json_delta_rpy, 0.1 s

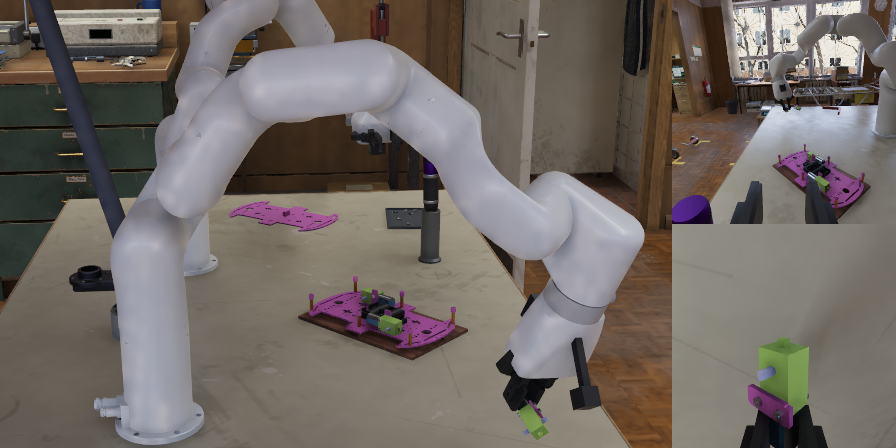R 549 -475 105, -26 30 -92, -94 -31 16, 19. L 474 356 249, 10 -99 -6, -99 -10 -5, 30. Camera 208 -1636 709, 8 95 -30, 100 -8 0

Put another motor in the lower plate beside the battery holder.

{"right": {"position": {"x": -3.1, "y": 20.4, "z": 4.6}, "rotation": {"roll": 5.1, "pitch": 1.5, "yaw": 3.5}, "grip": 0.11}, "left": {"position": {"x": -10.4, "y": -9.5, "z": 15.6}, "rotation": {"roll": 0.6, "pitch": -0.4, "yaw": -0.6}}}
